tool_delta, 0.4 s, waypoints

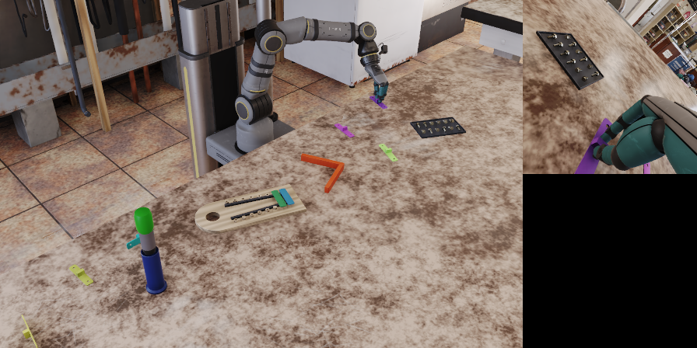R 360 904 1690, 0 100 1, 34 1 -94, 0, tips 12 31 105, 14 47 105, 5 37 58. Base. Camera 967, -2 58 82, 100 3 0

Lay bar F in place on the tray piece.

R350585489500499500501t501505498i500496499m500500500
